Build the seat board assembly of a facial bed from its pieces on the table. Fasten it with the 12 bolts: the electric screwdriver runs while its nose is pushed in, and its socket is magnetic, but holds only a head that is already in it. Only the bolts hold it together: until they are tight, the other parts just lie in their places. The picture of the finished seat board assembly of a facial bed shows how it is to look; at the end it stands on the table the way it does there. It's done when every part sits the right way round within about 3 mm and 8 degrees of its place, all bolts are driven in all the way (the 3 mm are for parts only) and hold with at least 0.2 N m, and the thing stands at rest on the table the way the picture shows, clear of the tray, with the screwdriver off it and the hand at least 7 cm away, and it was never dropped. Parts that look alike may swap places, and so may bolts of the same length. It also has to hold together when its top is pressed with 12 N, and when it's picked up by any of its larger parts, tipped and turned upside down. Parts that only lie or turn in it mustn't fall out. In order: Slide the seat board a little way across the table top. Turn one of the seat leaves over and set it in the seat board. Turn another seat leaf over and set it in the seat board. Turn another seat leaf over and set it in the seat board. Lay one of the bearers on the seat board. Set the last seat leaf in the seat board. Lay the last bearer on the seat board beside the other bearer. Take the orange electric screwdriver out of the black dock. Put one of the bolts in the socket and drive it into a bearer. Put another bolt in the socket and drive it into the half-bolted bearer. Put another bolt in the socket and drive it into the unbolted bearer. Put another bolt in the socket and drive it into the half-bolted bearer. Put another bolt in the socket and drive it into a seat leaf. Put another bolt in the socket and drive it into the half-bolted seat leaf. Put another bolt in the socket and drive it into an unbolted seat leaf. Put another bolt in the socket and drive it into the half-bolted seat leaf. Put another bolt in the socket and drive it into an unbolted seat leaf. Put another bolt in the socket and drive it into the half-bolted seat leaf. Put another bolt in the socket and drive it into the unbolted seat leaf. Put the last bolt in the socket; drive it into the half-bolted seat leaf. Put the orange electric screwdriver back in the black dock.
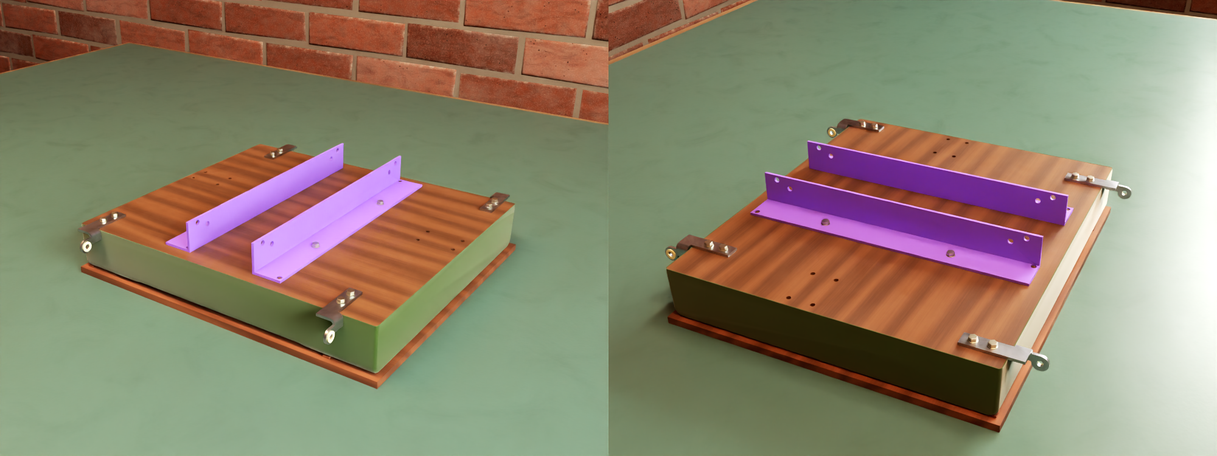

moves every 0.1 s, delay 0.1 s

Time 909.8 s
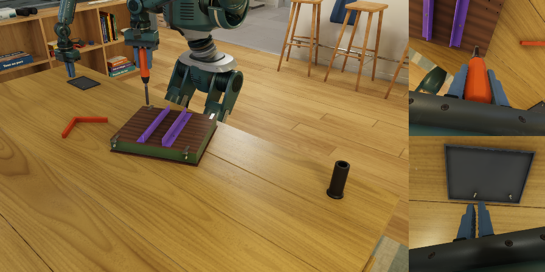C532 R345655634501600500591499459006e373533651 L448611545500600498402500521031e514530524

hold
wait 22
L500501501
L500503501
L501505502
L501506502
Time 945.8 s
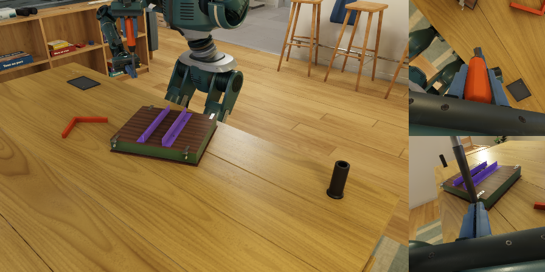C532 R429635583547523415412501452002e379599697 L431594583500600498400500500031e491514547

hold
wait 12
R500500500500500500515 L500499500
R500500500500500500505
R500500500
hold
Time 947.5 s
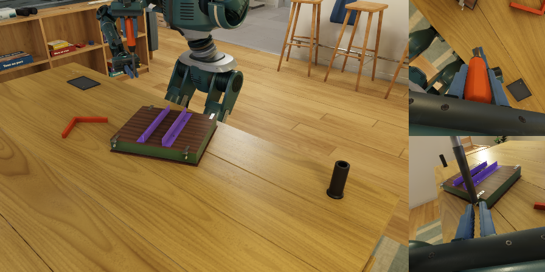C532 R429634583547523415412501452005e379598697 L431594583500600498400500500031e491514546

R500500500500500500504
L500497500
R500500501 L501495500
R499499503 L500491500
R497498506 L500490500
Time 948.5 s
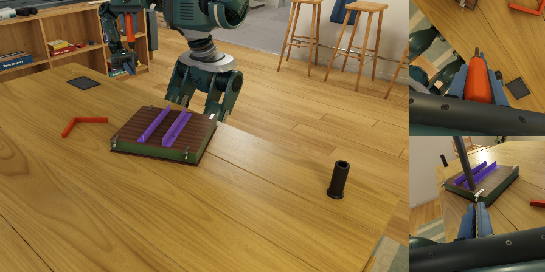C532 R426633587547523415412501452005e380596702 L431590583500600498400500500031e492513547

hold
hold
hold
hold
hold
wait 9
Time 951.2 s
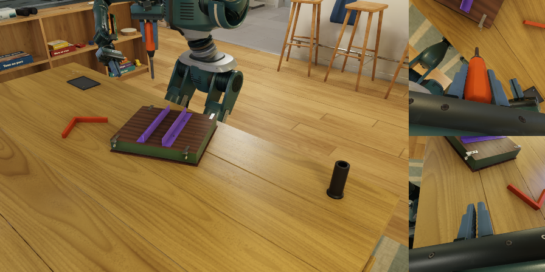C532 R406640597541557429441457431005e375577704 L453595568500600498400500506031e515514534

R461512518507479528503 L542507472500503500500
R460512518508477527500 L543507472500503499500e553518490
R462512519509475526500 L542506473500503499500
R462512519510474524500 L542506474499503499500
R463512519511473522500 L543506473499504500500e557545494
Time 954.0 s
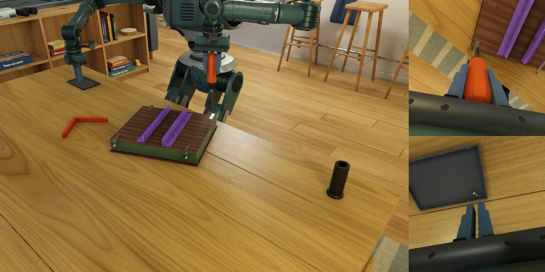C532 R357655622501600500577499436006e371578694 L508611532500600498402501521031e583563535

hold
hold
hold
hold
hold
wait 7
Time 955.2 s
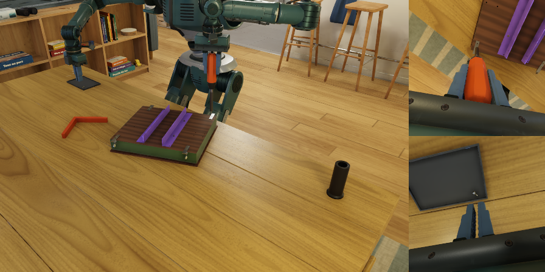C532 R357655622501600500577499436006e371578694 L508611532500600498402501521031e583563535

hold
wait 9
L501501501
L501503501
L501505501
L501506502
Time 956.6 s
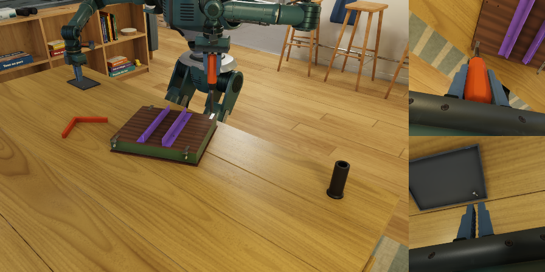C532 R357655622501600500577499436006e370578694 L509612532500600498402501521031e583564535

L501506501
L501504500
R500500500501500500500 L500503500
hold
L500501500
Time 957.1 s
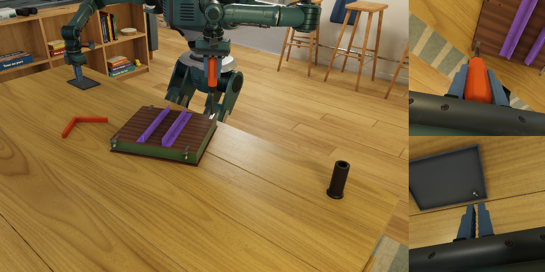C532 R357655622501600500577499436006e370578694 L509615532500600498402501521031e583565536

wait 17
L500500500
L499500501
hold
L499500501
hold
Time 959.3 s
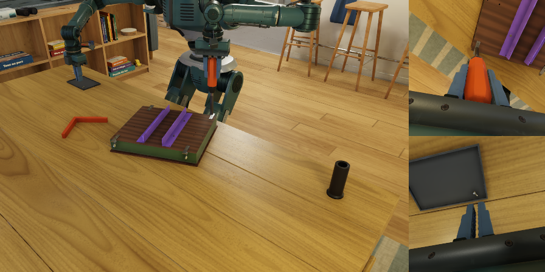C532 R357655622501600501577500436006e370578693 L509615532500600498402501521031e583564535

hold
hold
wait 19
L501500500
hold
L500499500
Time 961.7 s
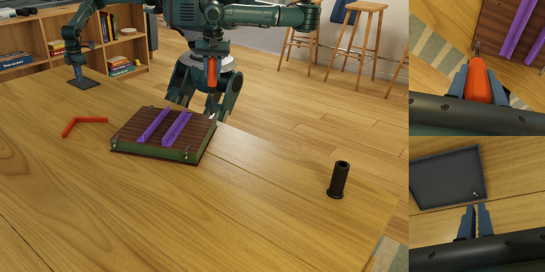C532 R357655622501600501577500436006e370578693 L509615532500600498402501521031e583565536

hold
L500498500
hold
L500499501
hold
L500501500
hold
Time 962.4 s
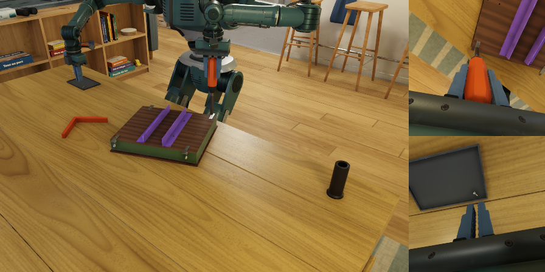C532 R357655622501600501577500436006e370578693 L509615532500600498402501521031e583565536

L500501500
L500502501
hold
L500501500
hold
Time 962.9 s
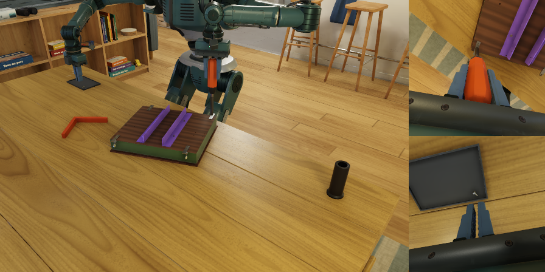C532 R357655622501600501577500436006e370578693 L509616532500600498402501521031e583565536

hold
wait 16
L500500501
L499500501
hold
L499500501
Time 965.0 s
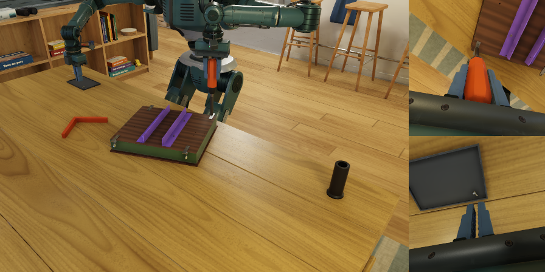C532 R357655622501600501577500436006e370578693 L509616533500600498402501521031e583565536

hold
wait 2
L500500500
L500500499
hold
hold
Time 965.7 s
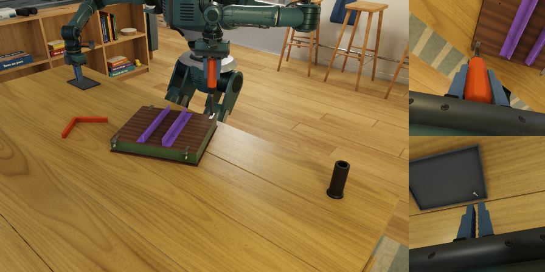C532 R357655622501600501577500436006e370578693 L509616533501600498402501521031e583564535

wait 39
R500500500500500500504
R501502501 L500501500
R502506503 L500502500
R503511505 L500504500
R504515506 L500505500
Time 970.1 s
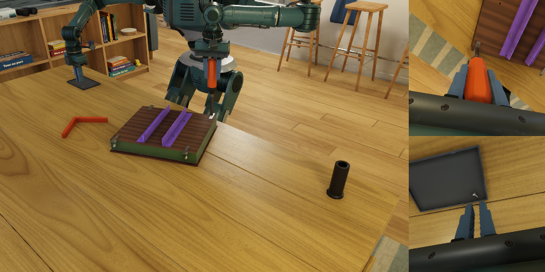C532 R358657623501600501577500436010e370578694 L509616532501600498402501521031e583564535

R504516505 L500505500
R503514504
R502511502 L501504500
R501508500
R500505499
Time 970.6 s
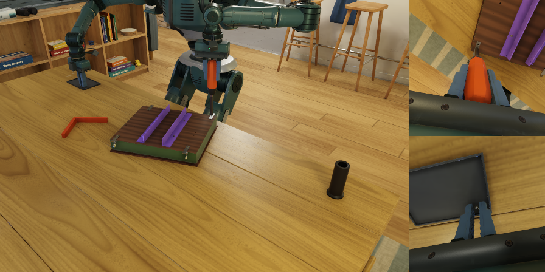C532 R359664625501600501577500436010e371580694 L509617532501600498402501521031e583565535

hold
R500501500
R500500500500501500496 L501504500
hold
R500500500500500500497 L500504500
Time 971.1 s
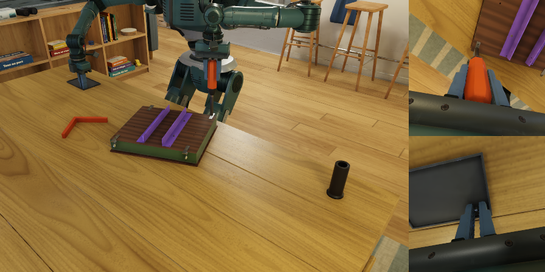C532 R359665625501600500576500435007e371581694 L509617532500600498402501521031e583565536

hold
hold
hold
L500504500
hold
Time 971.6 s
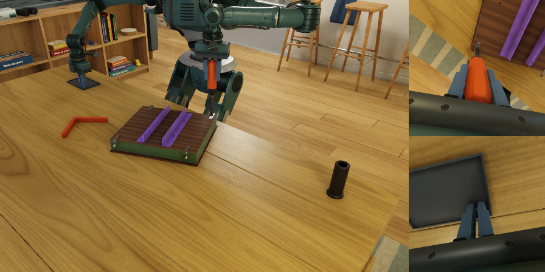C532 R359665625501600500576499435006e371581694 L509617532500600498402501521031e583565536

hold
R500500500500501500500 L500504500
R500500501500503500500
R501500503500509500500
R503500506500516500500
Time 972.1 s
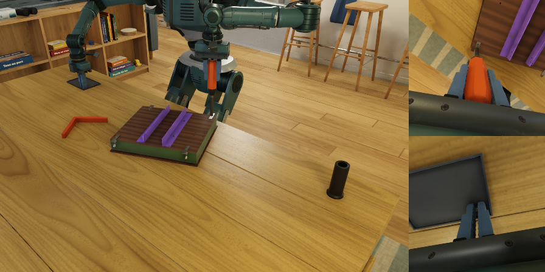C532 R359665625501600500575499434006e371581694 L509617532501600498402501521031e583565535

R505500508500522500500 L500504500
R506500508500524500500
R504500506500520500500
R502499504500512500503
R500499502500505500500
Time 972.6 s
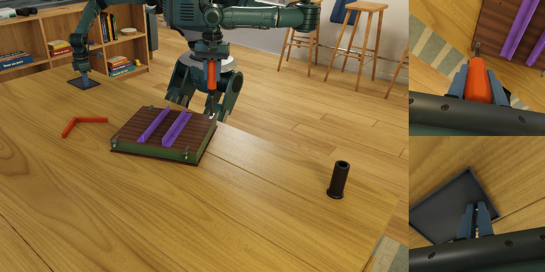C532 R361665629501600500546499411006e372580698 L509618532501600498402501521031e583565535

R500500500500501500503
R500500500
hold
R500496500
R499491500499499501500
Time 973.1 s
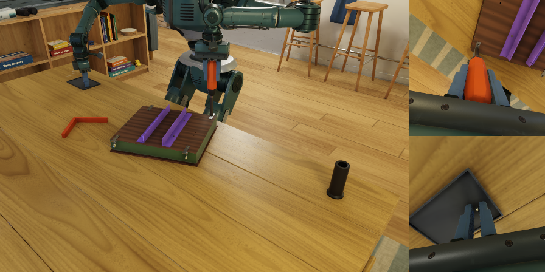C532 R361665630501600500542499409011e373579698 L509618532501600498402501521031e583565535

R497484498497497505500
R495479496496495509500
R494480495495495510500
R494485497495496508500
R497492498497497505500
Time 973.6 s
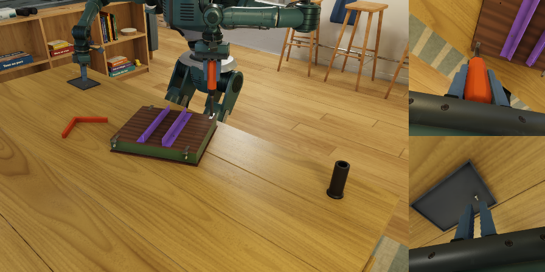C532 R360657628490599494547499412011e374575703 L509618532501600498402501521031e583565535

hold
hold
hold
hold
hold
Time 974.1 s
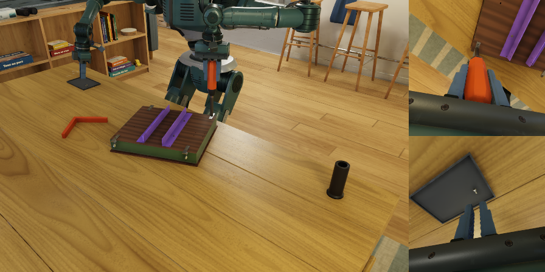C532 R359655628486599491550499413011e375574704 L509618532501600498402501520030e583565535

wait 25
R499502500500500501503 L501502500
R499505500499499502500 L501501500
R500510499498498504494 L501498500
R500515499496498506500 L500494501
R500516499496497506500 L497489502500501500500
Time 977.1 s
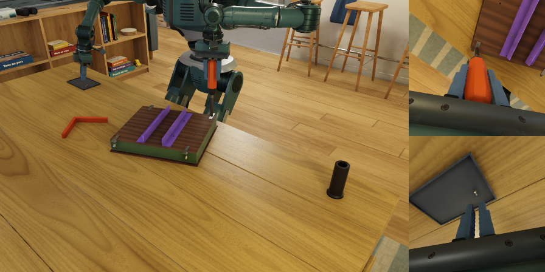C532 R359658628482598488551499414006e375575704 L509617532500600498402501521030e583565536

R500513500497498505500 L491481505500504500500
R500511500 L481479510500508500500
R499508499 L470482515500512500500
R499506499 L462485520500516500500
R500504500 L457487524500518500500
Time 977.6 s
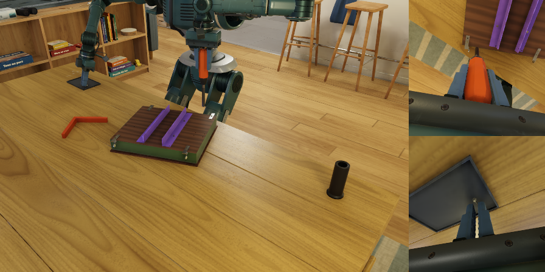C532 R358664627476596484553499415007e375577704 L499608538500600498406501535030e575555530

L456487525500519500500
L456487525501519501500
R501500500500499500497 L455488526501519501500
L455488526500519500500
L454488527500520500500
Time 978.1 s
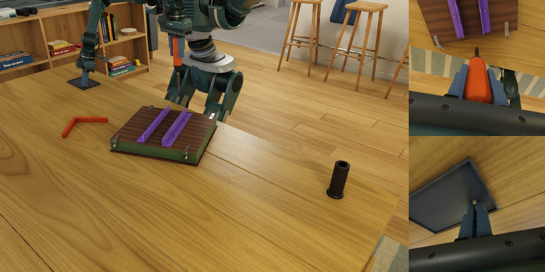C532 R359664627477596484554499416002e375577704 L475602551500600498424501565030e545536521

L453488527501520501500e442484504
L454488526501519501500
R500501500500500500497 L455487525500519501500
R499499500 L455486524500519501500
R499495500 L455486524500519501500e454495517
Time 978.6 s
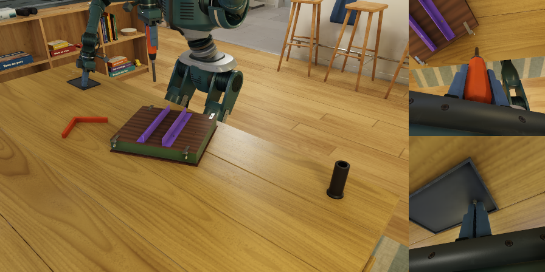C532 R359665627477596484554499416002e375577703 L450595566499600499453501588030e514529524

R502490499498502499500 L456487523500519501500
R508485495496505497500 L458488522500518500500
R516482488492511492500 L464490519500515500500
R525481481487517487500 L474493513500511501500e478500515
R533482477484521483500 L486496507500506501500
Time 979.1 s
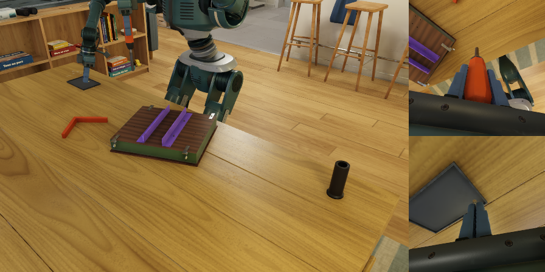C532 R363657624482596478542487410002e376574705 L428589578499600499483501598030e490529534

R538482474484523480500
R539483473485524478500
R540484473486524476500
R539483473487523474500 L500499500
R538480473488522473500
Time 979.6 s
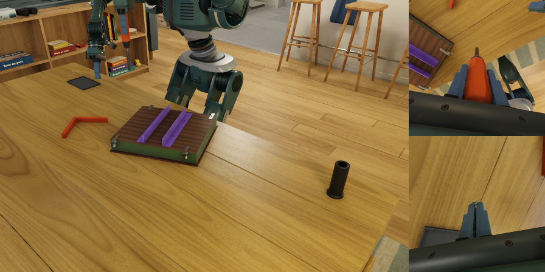C532 R383648610505589454489455411002e376574706 L426589579499600499486500599030e488528536

R538480473490521472500
R539481473492520471500
R539481474493519469500
R538480475494518469500e495507489
R537481477496516468500
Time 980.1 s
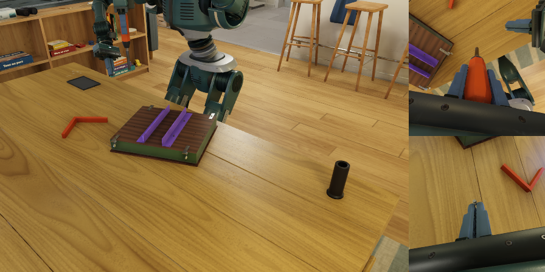C532 R404637595527570434434464434002e375577703 L426589579499600499486500599030e488528536

R535481478497514469500
R530484481498511473500
R521488486499507481500
R512493492500504489500
hold
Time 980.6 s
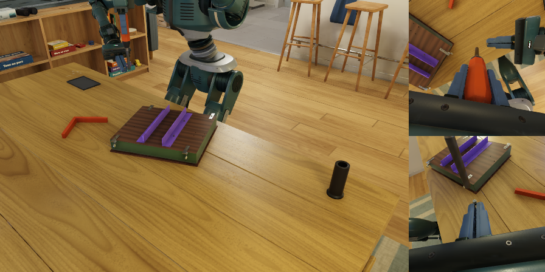C532 R419629585542551425413499451002e373583696 L426589579499600499486500599030e488528537

hold
R500500500
hold
hold
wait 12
R501502498 L499498499500496500500
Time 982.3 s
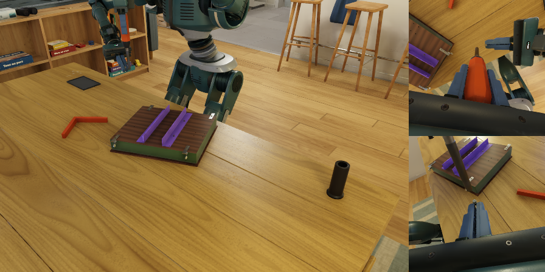C532 R419629585542550424412501452002e373584695 L426589579499600499486500599030e488528537

R503504496 L498497497500490500500
R505506493 L497496495500483500500
R506508490 L497496495500479500500
R508508488 L498498495500480500500
R508508489 L499500496500484500500e502494502
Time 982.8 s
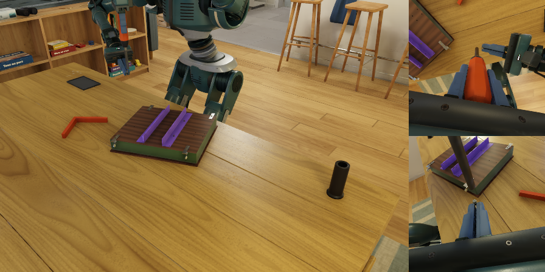C532 R422632581542550424412501452002e372588692 L425588577499600499460500592030e488527537

R505506491 L499501498500491501500
R503504494 L499502500
L500502500500499500500
hold
R500500500
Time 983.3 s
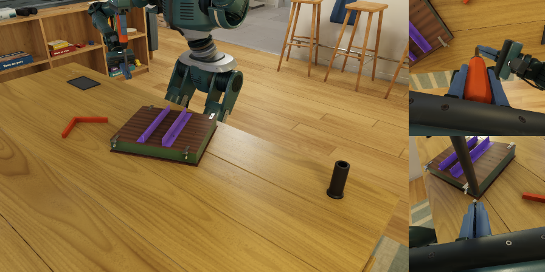C532 R424634578542550424412501452002e372593687 L425589576499600499449500586030e488526537

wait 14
L501500501
L501503501
L502506501
L503508502
L503507501
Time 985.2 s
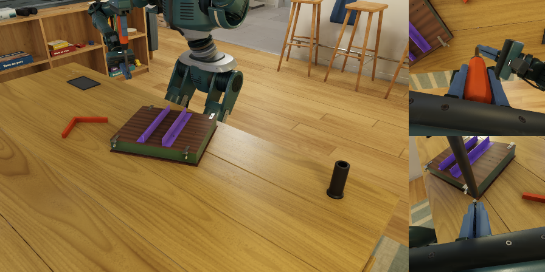C532 R424634578542550424412501452002e372593687 L425590576499600499449500586030e488526537

L502505501
L500504501500498500500
L500502500500495500500
L500501500500492500500
R500499500 L500500500500489500500
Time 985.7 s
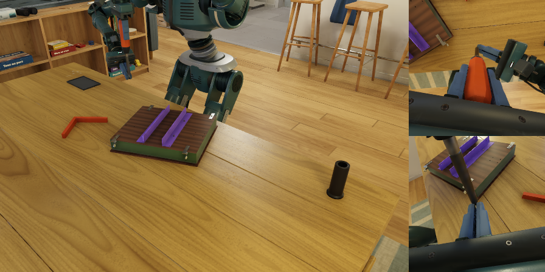C532 R424634578542550424412501452002e372593687 L426594577499600499446500584030e488527537

L500500500500486500500
L500500500500485500500
L501500500500487500500e502494504
L501500500500490500500
L500499500
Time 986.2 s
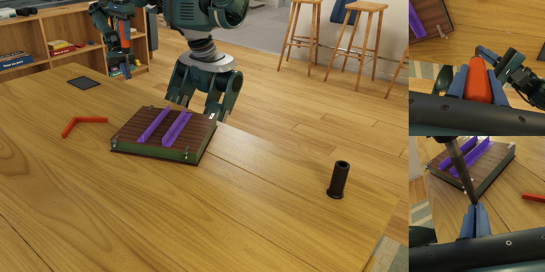C532 R424634578542550425412501452000e372593687 L426594577499600499428500569030e489525538

L500499500500500500500
L500499500500503500500
L500500500500504500500
hold
hold
